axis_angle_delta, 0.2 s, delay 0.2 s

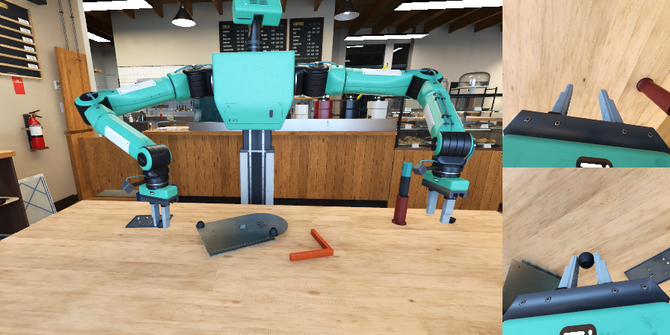R 485 -260 84, 0 0 -100, -33 -94 0, 27. L 440 570 118, 0 -1 -100, -100 -8 0, 46. Base. Camera 1146 82 431, -97 -9 -24, -9 100 -1

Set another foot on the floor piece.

right position: 1.9 7.8 -0.1; rotation: -0.01 -0.05 1.00 9.2; gripper: 1.5
left position: -5.3 8.2 -1.3; rotation: 0.03 -0.03 1.00 9.4
base: 0.0 0.0 0.0
